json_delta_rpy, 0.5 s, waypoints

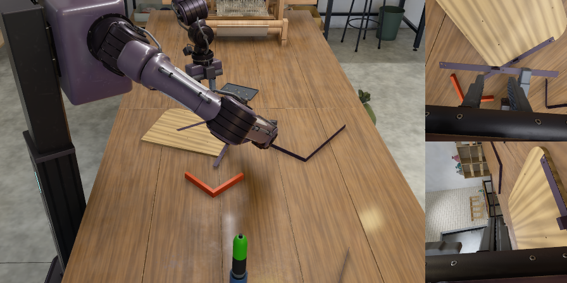R 452 -88 872, -1 98 -18, -1 -18 -98, 1. L 388 -65 947, -1 -17 -99, 100 0 -1, 36. Base. Camera -245 -1170 1655, 42 71 -57, 86 -51 0

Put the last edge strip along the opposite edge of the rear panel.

{"right": {"position": {"x": -1.0, "y": 1.3, "z": 0.1}, "rotation": {"roll": 0.4, "pitch": -0.4, "yaw": 0.1}, "grip": 0.00}, "left": {"position": {"x": -1.9, "y": -9.8, "z": -34.3}, "rotation": {"roll": 0.1, "pitch": -0.3, "yaw": 0.1}}}
